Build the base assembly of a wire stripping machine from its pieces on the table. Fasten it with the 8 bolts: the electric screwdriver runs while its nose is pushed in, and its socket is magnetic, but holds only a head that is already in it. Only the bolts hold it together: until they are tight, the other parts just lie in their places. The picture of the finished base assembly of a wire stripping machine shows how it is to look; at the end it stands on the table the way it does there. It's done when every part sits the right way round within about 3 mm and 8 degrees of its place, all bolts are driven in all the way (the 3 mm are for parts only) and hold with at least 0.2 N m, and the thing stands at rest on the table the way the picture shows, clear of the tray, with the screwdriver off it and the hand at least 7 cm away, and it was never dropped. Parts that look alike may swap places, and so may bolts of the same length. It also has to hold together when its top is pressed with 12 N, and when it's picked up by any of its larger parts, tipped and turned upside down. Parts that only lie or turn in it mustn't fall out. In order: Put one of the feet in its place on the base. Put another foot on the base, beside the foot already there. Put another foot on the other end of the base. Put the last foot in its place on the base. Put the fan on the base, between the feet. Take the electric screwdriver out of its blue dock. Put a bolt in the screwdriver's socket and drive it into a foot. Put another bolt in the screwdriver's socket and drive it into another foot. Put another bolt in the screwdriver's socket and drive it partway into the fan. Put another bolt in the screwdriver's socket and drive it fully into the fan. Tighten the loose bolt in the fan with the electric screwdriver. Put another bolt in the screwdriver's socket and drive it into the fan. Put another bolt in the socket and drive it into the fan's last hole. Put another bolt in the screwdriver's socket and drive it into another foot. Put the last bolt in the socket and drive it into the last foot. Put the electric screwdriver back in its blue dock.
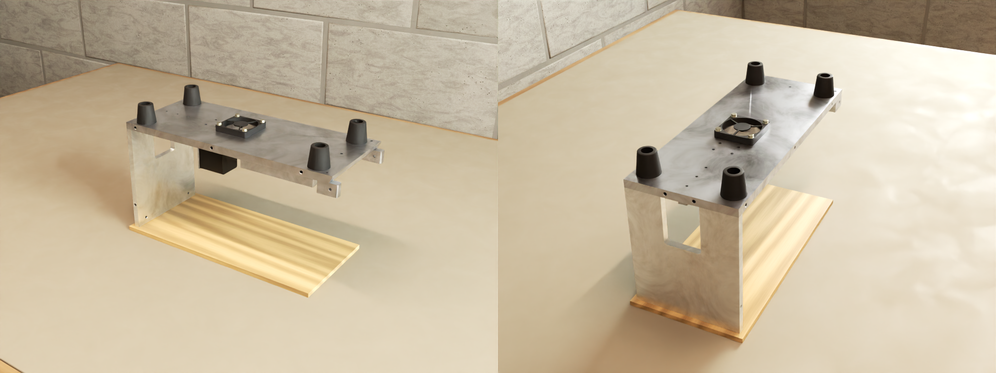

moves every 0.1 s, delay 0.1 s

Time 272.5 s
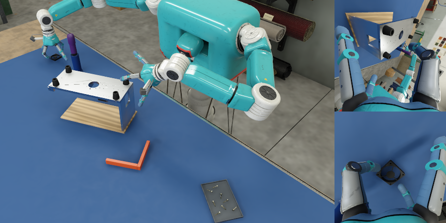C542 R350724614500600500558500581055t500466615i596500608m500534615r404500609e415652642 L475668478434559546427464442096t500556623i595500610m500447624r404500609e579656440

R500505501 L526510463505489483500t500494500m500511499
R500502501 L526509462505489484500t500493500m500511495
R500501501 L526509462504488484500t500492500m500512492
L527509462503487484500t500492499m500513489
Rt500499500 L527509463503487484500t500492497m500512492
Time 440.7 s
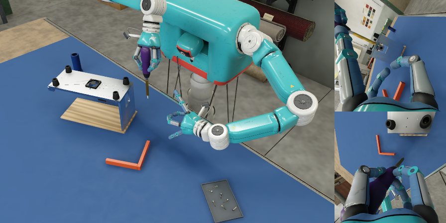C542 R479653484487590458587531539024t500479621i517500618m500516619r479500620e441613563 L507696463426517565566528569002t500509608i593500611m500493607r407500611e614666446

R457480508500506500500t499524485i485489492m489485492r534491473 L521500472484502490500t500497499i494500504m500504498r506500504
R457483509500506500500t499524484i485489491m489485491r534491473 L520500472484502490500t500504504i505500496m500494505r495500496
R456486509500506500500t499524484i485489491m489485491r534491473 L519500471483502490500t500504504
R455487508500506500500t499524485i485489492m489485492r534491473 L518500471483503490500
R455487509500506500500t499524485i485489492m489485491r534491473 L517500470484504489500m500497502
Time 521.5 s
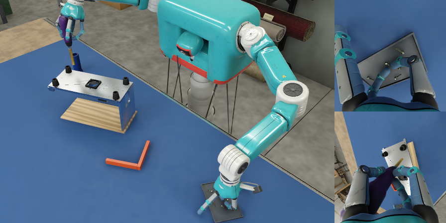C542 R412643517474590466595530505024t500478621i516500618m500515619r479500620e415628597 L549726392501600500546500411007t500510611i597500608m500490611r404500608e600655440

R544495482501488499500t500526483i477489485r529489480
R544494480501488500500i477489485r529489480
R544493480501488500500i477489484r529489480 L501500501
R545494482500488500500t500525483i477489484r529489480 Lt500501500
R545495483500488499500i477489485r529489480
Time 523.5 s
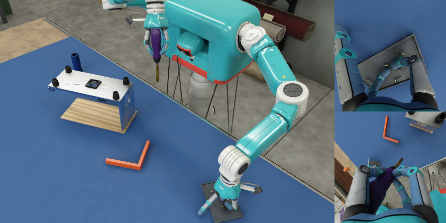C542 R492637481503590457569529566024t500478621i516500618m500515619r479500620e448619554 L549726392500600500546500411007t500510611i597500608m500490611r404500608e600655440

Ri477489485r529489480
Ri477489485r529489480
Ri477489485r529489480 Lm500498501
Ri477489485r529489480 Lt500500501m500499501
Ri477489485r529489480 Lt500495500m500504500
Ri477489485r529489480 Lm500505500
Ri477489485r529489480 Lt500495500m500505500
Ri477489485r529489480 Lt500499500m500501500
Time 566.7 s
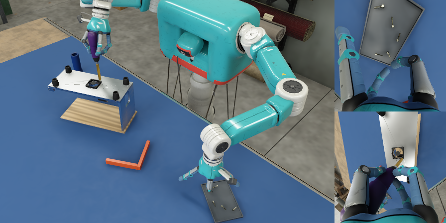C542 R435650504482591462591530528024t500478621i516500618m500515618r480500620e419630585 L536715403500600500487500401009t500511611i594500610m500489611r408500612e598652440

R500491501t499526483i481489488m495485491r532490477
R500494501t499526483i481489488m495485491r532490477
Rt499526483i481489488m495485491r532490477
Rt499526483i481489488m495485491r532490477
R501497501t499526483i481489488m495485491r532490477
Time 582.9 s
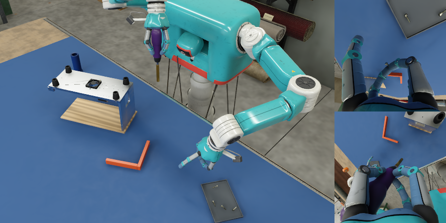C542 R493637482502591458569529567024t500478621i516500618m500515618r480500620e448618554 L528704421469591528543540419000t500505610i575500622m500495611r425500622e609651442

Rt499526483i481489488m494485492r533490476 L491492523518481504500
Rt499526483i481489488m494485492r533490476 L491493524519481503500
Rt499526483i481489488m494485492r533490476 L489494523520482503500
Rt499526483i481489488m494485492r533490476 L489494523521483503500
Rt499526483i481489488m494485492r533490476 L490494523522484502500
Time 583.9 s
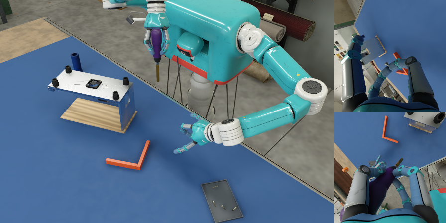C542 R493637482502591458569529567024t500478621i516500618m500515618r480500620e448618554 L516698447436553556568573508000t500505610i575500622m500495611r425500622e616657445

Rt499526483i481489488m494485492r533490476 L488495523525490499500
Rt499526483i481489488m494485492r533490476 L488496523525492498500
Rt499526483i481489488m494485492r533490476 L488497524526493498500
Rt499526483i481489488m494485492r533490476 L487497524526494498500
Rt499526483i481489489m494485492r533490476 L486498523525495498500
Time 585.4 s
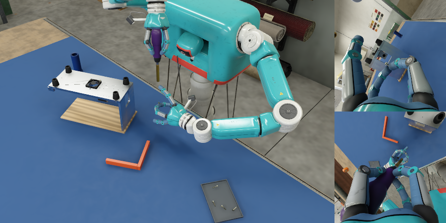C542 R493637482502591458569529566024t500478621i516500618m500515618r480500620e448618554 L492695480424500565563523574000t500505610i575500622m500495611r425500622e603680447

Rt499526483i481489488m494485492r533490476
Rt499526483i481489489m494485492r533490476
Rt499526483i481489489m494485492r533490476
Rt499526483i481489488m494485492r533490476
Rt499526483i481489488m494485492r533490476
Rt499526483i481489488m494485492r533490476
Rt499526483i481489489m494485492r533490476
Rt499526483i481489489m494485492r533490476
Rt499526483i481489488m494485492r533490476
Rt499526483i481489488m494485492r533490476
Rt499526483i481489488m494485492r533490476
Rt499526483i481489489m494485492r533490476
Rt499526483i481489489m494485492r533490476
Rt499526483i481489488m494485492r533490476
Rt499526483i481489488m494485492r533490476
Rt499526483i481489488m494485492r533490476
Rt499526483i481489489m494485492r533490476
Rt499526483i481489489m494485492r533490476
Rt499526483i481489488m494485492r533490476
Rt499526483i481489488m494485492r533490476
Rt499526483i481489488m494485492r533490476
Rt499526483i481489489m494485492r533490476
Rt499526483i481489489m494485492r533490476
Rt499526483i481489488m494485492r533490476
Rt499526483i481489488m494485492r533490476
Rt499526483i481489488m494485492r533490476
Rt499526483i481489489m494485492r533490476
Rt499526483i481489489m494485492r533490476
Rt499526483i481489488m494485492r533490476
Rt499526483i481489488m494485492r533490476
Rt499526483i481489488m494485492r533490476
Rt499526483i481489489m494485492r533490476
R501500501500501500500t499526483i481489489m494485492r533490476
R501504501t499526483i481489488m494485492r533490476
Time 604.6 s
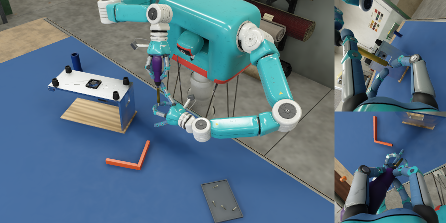C542 R493662482497591458575530559024t500478621i516500618m500515618r480500620e444632553 L492695480424500565563523574013t500513611i592500613m500487611r404500609e603679447

Rt499526483i481489488m494485492r532490476 Li506500495
Rt499526483i481489488m494485492r532490476 Li503500497r498500498
Rt499526483i481489488m494485491r532490476 Li503500497
Rt499526483i481489488m494485491r532490476 Li501500499
Rt499526483i481489488m494485491r532490476
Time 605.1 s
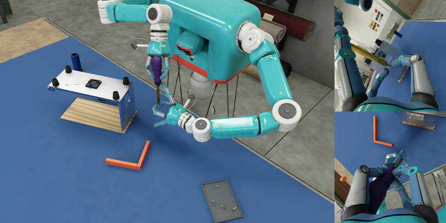C542 R493662482497591458575530559024t500478621i516500618m500515618r480500620e444632553 L492695480424500565563523574013t500513611i596500608m500487611r405500610e603679448

Rt499526483i481489488m494485492r532490476
Rt499526483i481489488m494485492r532490476
Rt499526483i481489488m494485491r532490476
Rt499526483i481489488m494485491r532490476
Rt499526483i481489488m494485491r532490476
Rt499526483i481489488m494485492r532490476
Rt499526483i481489488m494485492r532490476
Rt499526483i481489488m494485491r532490476
Rt499526483i481489488m494485491r532490476
Rt499526483i481489488m494485491r532490476
Rt499526483i481489488m494485492r532490476
Rt499526483i481489488m494485492r532490476
Rt499526483i481489488m494485491r532490476
Rt499526483i481489488m494485491r532490476
Rt499526483i481489488m494485491r532490476
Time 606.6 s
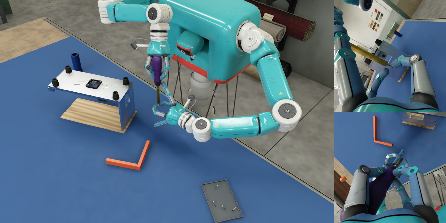C542 R493662482497591458575530559024t500478621i516500618m500515618r480500620e444632553 L492695480424500565563523574013t500513611i596500608m500487611r405500610e603679447

Rt499526483i481489488m494485492r532490476
Rt499526483i481489488m494485492r532490476
Rt499526483i481489488m494485491r532490476
Rt499526483i481489488m494485491r532490476
Rt499526483i481489488m494485491r532490476
Rt499526483i481489488m494485492r532490476
Rt499526483i481489488m494485492r532490476
Rt499526483i481489488m494485491r532490476
Rt499526483i481489488m494485491r532490476
Rt499526483i481489488m494485491r532490476
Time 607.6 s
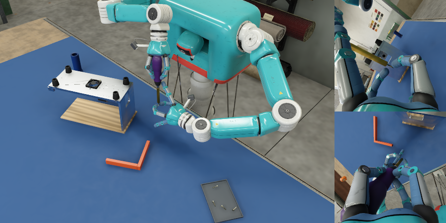C542 R493662482497591458575530559024t500478621i516500618m500515618r480500620e444632553 L492695480424500565563523574013t500513611i596500608m500487611r405500610e603679447

Rt499526483i481489488m494485492r532490476
Rt499526483i481489488m494485492r532490476
Rt499526483i481489488m494485491r532490476
Rt499526483i481489488m494485491r532490476
Rt499526483i481489488m494485491r532490476
Rt499526483i481489488m494485492r532490476
Rt499526483i481489488m494485492r532490476
Rt499526483i481489488m494485492r532490476
Rt499526483i481489488m494485491r532490476
Rt499526483i481489488m494485491r532490476
Rt499526483i481489488m494485491r532490476
Rt499526483i481489488m494485492r532490476
Rt499526483i481489488m494485492r532490476
Rt499526483i481489488m494485491r532490476
Rt499526483i481489488m494485491r532490476
Rt499526483i481489488m494485491r532490476
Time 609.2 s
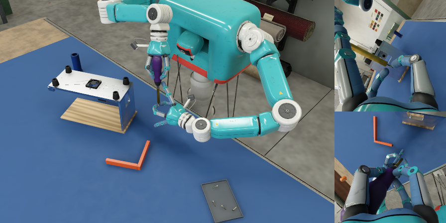C542 R493662482497591458575530559024t500478621i516500618m500515618r480500620e444632553 L492695480424500565563523574013t500513611i596500608m500487611r405500610e603679447

Rt499526483i481489488m494485492r532490476
Rt499526483i481489488m494485492r532490476
Rt499526483i481489488m494485491r532490476
Rt499526483i481489488m494485491r532490476
Rt499526483i481489488m494485491r532490476
Rt499526483i481489488m494485492r532490476
Rt499526483i481489488m494485492r532490476
Rt499526483i481489488m494485491r532490476 L501498500
Rt499526483i481489488m494485491r532490476 L502498499
Rt499526483i481489488m494485491r532490476 L504498497
R500496501t499526483i481489488m494485492r532490476 L509498493
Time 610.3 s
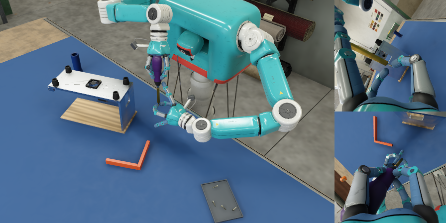C542 R493662482497591458575530559024t500478621i516500618m500515618r480500620e444632553 L492695479424500565563523574013t500513611i596500608m500487611r405500610e604679448

R498493501t499526483i481489488m494485492r532490476 L513498489499500500500
R494488502500501500500t499526483i481489488m494485491r532490476 L518498485496501500500
R489483504t499526483i481489488m494485491r532490476 L521498481492501500500r499500499
R483477506500502500500t499526483i481489488m494485491r532490476 L522499478488501500500t500498499i498500501m500504498
R478473507500504500500t499526483i481489488m494485491r532490476 L522499476483502500500t500495497i495500504m500507496r502500502e515480497
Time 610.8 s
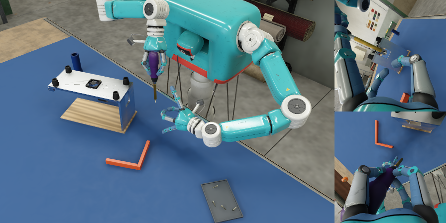C542 R488656483497591458577529557024t500478621i516500618m500515618r480500620e442629555 L502695470425507566564531570012t500513611i596500609m500488610r406500610e611672447

R471471508500505500500t499526483i481489488m494485492r532490476 L521499475478503500500t500494496i495500504m500509494r505500504
R467470508500506500500t499526483i481489488m494485492r532490476 L519499475475504499500t500495497i495500504m500507496r506500505
R463473508500508501500t499526483i481489488m494485491r532490476 L519498476473506499500t500497499i495500504r506500505
R462478509501508500500t499526483i481489488m494485491r532490476 L520499476473507499500t500498500i495500504m500503500r505500504
R460480509500508500500t499526483i481489488m494485491r532490476 L518500475474508499500t500503504i506500495m500494505r493500494
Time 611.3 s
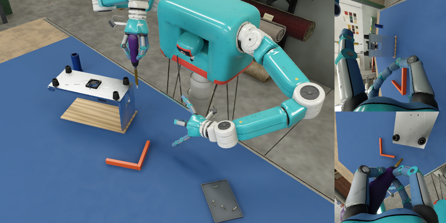C542 R469643487491591460583529547024t500478621i516500618m500515618r480500620e435623563 L513697455431538561569558542000t500507608i588500615m500496606r413500616e616658445

R459482509500508501500t499526483i481489488m494485492r532490476 L516500474474510499500i508500494m500494505
R458486510500508500500t499526483i481489488m494485492r532490476 L516500475474511498500r492500493
R458491510500508500500t499526483i481489488m494485491r532490476 L516501475475512497500r494500495
R457495510500508501500t499526483i481489488m494485491r532490476 L515502475476514497500r497500497
R457499509500508501500t499526483i481489488m494485491r532490476 L515503475476515496500r497500497
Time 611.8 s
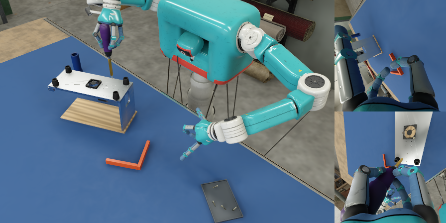C542 R445637492485591461589529534024t500478621i516500618m500515618r480500620e428621573 L522699440445567549575565495006t500510611i596500608m500490611r405500610e616650444

R458504510500508500500t499526483i481489488m494485492r532490476 L515503475477515495500
R461507510499507500500t499526483i481489488m494485492r532490476 L514503475478516495500
R468511508499506501500t499526483i481489488m494485492r532490476 L514504476479517494500
R477513506500504501500t499526483i481489488m494485491r532490476 L515505476480518493500
R485513504500503500500t499526483i481489488m494485491r532490476 L515505476481519492500
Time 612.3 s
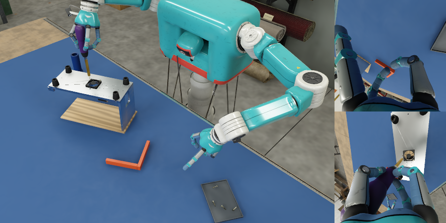C542 R425644497480591463593530523024t500478621i516500618m500515618r480500620e422626580 L530702426466589531571546447007t500510611i596500608m500490611r404500608e612647443

R491510503t499526483i481489488m494485491r532490476 L515506476482520492500
R496507501t499526483i481489488m494485492r532490476 L515508476483520491500
R500502500t499526483i481489488m494485492r532490476 L514511477484520490500
R501500501t499525483i481489488m494485491r532490476 L512513479486519490500
Rt499525483i481489488m494485491r532490476 L511514482489516491500
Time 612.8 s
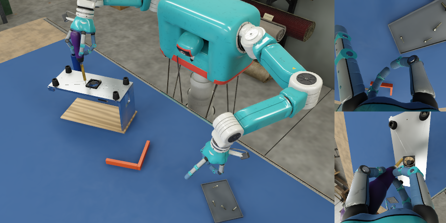C542 R422648497480591463593529522024t500478621i516500618m500515618r480500620e421628582 L538709412490599510549513414007t500510611i596500608m500490611r404500608e606647441

Ri481489488m494485491r532490476 L509513486491513493500
Ri481489488m494485491r532490476 L507511489493509494500
Rt499526483i481489488m494485492r532490476 L504509494496506497500
Rt499526483i481489488m494485492r532490476 L502506497498503499500
Rt499525483i481489488m494485491r532490476
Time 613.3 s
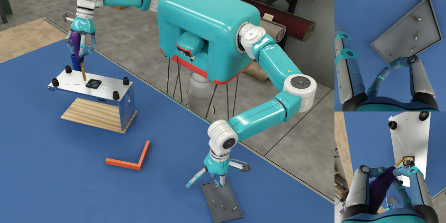C542 R422648497480591463593529522024t500478621i516500618m500515618r480500620e421628582 L541715406500600500535500406007t500510611i596500608m500490611r404500608e604649441

Rt499525483i481489488m494485491r532490476
Rt499526483i481489488m494485491r532490476
Rt499526483i481489488m494485492r532490476
Rt499525483i481489488m494485491r532490476
Rt499525483i481489488m494485491r532490476
Rt499526483i481489488m494485491r532490476
Rt499526483i481489488m494485492r532490476
Rt499525483i481489488m494485491r532490476
Rt499525483i481489488m494485491r532490476
Rt499526483i481489488m494485491r532490476
Rt499526483i481489488m494485492r532490476
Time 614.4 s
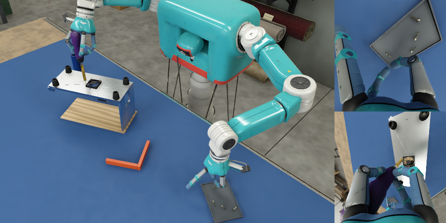C542 R422648497480591463593529522024t500478621i516500618m500515618r480500620e421628582 L541715406500600500535500406007t500510611i596500608m500490611r404500608e604650441

Rt499525483i481489488m494485491r532490476
Rt499525483i481489488m494485491r532490476
Rt499526483i481489488m494485491r532490476
Rt499526483i481489488m494485492r532490476
Rt499525483i481489488m494485491r532490476
Rt499525483i481489488m494485491r532490476
Rt499526483i481489488m494485491r532490476
R502498501t499526483i481489488m494485492r532490476
R503499501t499525483i481489488m494485491r532490476
R503499501t499525483i481489488m494485491r532490476
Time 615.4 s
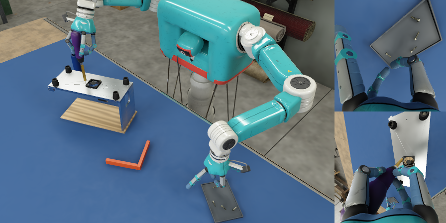C542 R422648497480591463593529522024t500478621i516500618m500515618r480500620e421628582 L541715406500600500535500406007t500510611i596500608m500490611r404500608e604650441

R502500501t499526483i481489488m494485491r532490476
R502501501t499526483i481489488m494485492r532490476
R501500501t499525483i481489488m494485491r532490476
R500499501t499525483i481489488m494485491r532490476
Rt499525483i481489488m494485491r532490476
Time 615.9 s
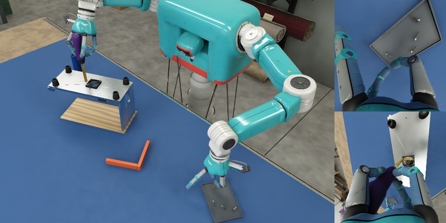C542 R423649497480591463593529522024t500478621i516500618m500515618r480500620e420629582 L541715406500600500535500406007t500510611i596500608m500490611r404500608e604650441

R500498501t499526483i481489488m494485492r532490476
R500498500t499526483i481489488m494485492r532490476
R500498500t499525483i481489488m494485491r532490476
R500498500t499525483i481489488m494485491r532490476
Rt499525483i481489488m494485491r532490476
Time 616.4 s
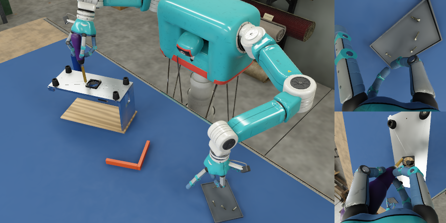C542 R422650497480591463593529522024t500478621i516500618m500515618r480500620e420629582 L541715406500600500535500406007t500510611i596500608m500490611r404500608e604650441

Rt499526483i481489488m494485492r532490476
R502498501t499526483i481489488m494485492r532490476
R502499501t499525483i481489488m494485491r532490476
R501500502t499525483i481489488m494485491r532490476
R501500502t499525483i481489488m494485491r532490476
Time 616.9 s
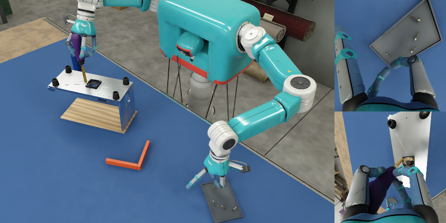C542 R422650497480591463593529522024t500478621i516500618m500515618r480500620e420630582 L541715406500600500535500406007t500510611i596500608m500490611r404500608e604650441

R501500502t499526483i481489488m494485491r532490476
R500500501t499526483i481489488m494485491r532490476
R500500500t499525483i481489488m494485491r532490476
R501500500t499525483i481489488m494485491r532490476
Rt499525483i481489488m494485491r532490476
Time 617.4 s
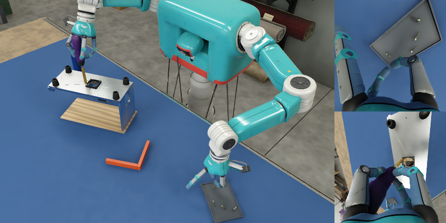C542 R422652497480591463593529522024t500478621i516500618m500515618r480500620e420630582 L541715406500600500535500406007t500510611i596500608m500490611r404500608e604650441

R502498502t499526483i481489488m494485491r532490476
R502498502t499526483i481489488m494485491r532490476
R501498502t499525483i481489488m494485491r532490476
R501498502t499525483i481489488m494485491r532490476
R501498502t499525483i481489488m494485491r532490476
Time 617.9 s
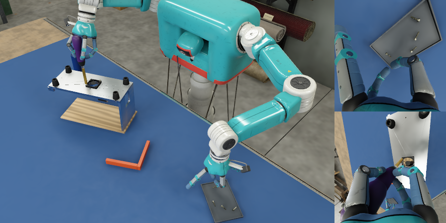C542 R422652497480591463593530522024t500478621i516500618m500515618r480500620e420630583 L541715406500600500535500406007t500510611i596500608m500490611r404500608e604650441

R500498502t499526483i481489488m494485491r532490476
Rt499525483i481489488m494485491r532490476
R500498501t499525483i481489488m494485491r532490476
R500498500t499525483i481489488m494485491r532490476
R501498500t499525483i481489488m494485491r532490476
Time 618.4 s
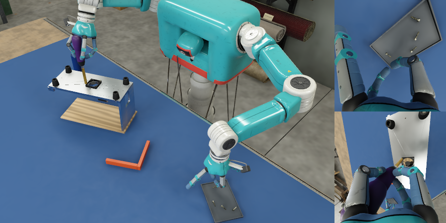C542 R422652497480591463593529522024t500478621i516500618m500515618r480500620e420631583 L541715406500600500535500406007t500510611i596500608m500490611r404500608e604650441

R502498500t499526483i481489488m494485491r532490476
Rt499525483i481489488m494485492r532490476
Rt499525483i481489488m494485491r532490476
Rt499525483i481489488m494485491r532490476
Rt499525483i481489488m494485491r532490476
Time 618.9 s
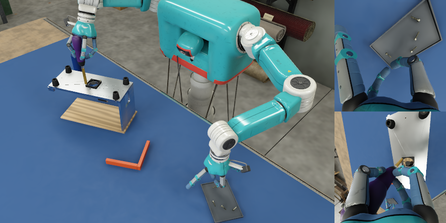C542 R422652497480591464593530522024t500478621i516500618m500515618r480500620e420630582 L541715406500600500535500406007t500510611i596500608m500490611r404500608e604650441

Rt499525483i481489488m494485492r532490476
R501499501t499525483i481489488m494485492r532490476
R501501501t499525483i481489488m494485491r532490476
R501502501t499525483i481489488m494485491r532490476
R501503501t499525483i481489488m494485491r532490476
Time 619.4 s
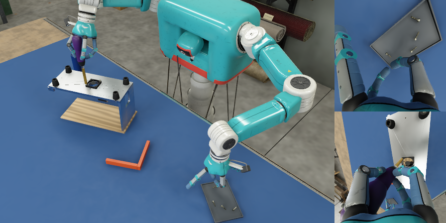C542 R422652497479591463593530521024t500478620i516500618m500515618r480500620e420631583 L541715406500600500535500406007t500510611i596500608m500490611r404500608e604649441

R501504501i481489488m494485491r532490476
Rt499525484i481489488m494485492r532490476
R501503501t499525484i481489488m494485492r532490476
R500504500t499525484i481489488m494485492r532490476
Ri481489488m494485491r532490476
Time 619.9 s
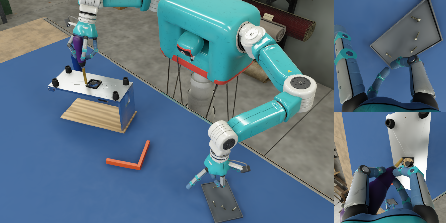C542 R423653497479590463593530521024t500478621i516500618m500515618r480500620e419631583 L541715406500600500535500406007t500510611i596500608m500490611r404500608e604650441

R500503501t499525483i481489488m494485491r532490476
R500504502t499525483i481489488m494485492r532490476
R501504501i481489488m494485492r532490476
Rt499525484i481489488m494485492r532490476
R502504500t499525484i481489488m494485492r532490476
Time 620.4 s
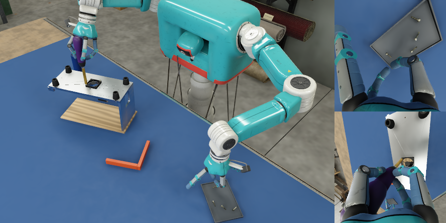C542 R423653498479590463593530521024t500478620i516500618m500515618r480500620e419631583 L541715406500600500535500406007t500510611i596500608m500490611r404500608e604650441

Rt499525484i481489489m494485492r532490476
R501504499t499525484i481489489m494486492r532490476
Rt499525484i481489489m494486492r532490476
R500503499t499525483i481489488m494486492r532490476
R499504500t499525483i481489488m494485492r532490476
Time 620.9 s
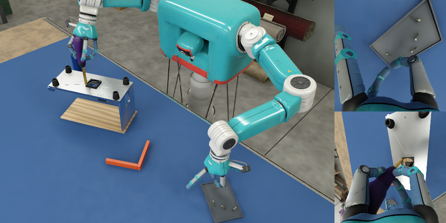C542 R423653497479590463593531521024t500478620i516500618m500515618r480500620e419631583 L541715406500600500535500406007t500510611i596500608m500490611r404500608e604650441

R500504501i481489489m494485492r532490476
Rt499525484i481489489m494485492r532490476
Rt499525484i481489489m494486492r532490476
Rt499525484i481489489m494486492r532490476
R500504500i481489489m494486492r532490476
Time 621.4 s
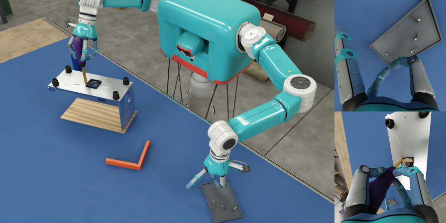C542 R423653497479590463593530521024t500478621i516500618m500515618r480500620e419631583 L541715406500600500535500406007t500510611i596500608m500490611r404500608e604650441

Rt499525483i481489488m494486492r532490476
Rt499525483i481489488m494486492r532490476
R501504501i481489489m494486492r532490476
R501505501t499525484i481489489m494486492r532490476
Rt499525484i481489489m494486492r532490476
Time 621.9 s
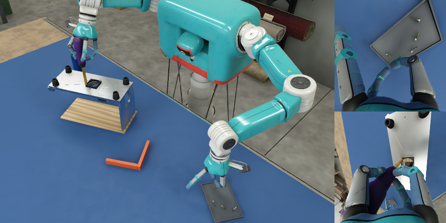C542 R423654498479590463593531521024t500478620i516500618m500515618r480500620e419632583 L541715406500600500535500406007t500510611i596500608m500490611r404500608e604650441

R500504500t499525484i481489489m494486492r532490476
Rt499525484i481489489m494486492r532490476
Ri481489489m494486492r532490476
Ri481489489m494486492r532490476
Ri481489489m494486492r532490476
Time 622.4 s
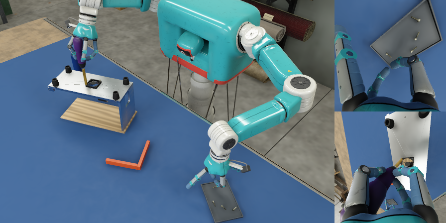C542 R423654497479590463593530521024t500478621i516500618m500515618r480500620e419632583 L541715406500600500535500406007t500510611i596500608m500490611r404500608e604650441

Ri481489489m494486492r532490476
R501505500i481489489m494486492r533490476
Ri481489489m494486492r533490476
Ri481489489m495486492r532490476
R500504500i481489489m495486492r532490476
